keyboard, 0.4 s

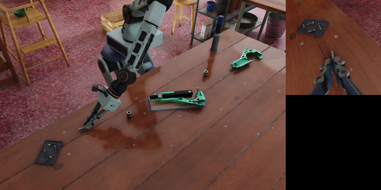R -243 850 738, -63 71 -31, -44 0 90, 8. Base. Camera 880, 0 68 74, 100 0 0

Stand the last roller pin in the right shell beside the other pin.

> r26 x8
